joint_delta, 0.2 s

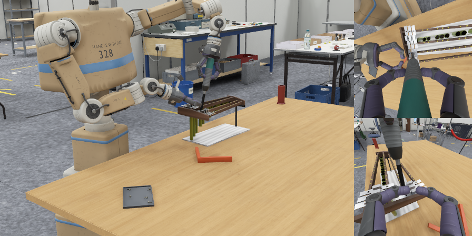R joints 16 -6 -60 95 11 -44 97, 402 153 181, 64 65 -41, 72 -70 0, 10, tips 0 -14 130, 0 13 130. L joints 114 35 -112 92 -69 32 33, 410 222 273, -10 -29 -95, 44 84 -30, 24, tips 0 21 130, 0 -19 131. Torso joints 542. Base. Camera 1088 -1553 640, -40 87 -27, 91 41 -3

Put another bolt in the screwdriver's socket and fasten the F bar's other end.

R500501500501500500500500t500500500i500500500 L490516491470505529460485t500487492i500522487 B500500500
